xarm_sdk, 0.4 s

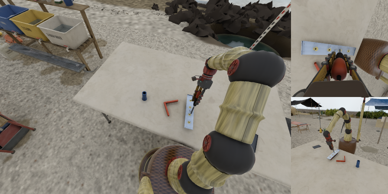R 513 -109 164, -45 5 -89, -88 -16 44, 31. Base. Camera 48 200 874, 52 8 -85, 16 -99 0
arm.set_servo_cartesian([512.7, -108.6, 164.4, 153.7, 6.7, -83.3])
arm.set_gripper_position(198)
base.move(0.0, 0.0, 0.0)

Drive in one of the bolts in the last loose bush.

arm.set_servo_cartesian([513.6, -108.7, 166.9, 152.6, 6.7, -83.4])
arm.set_gripper_position(96)
base.move(0.1, 0.0, 0.0)
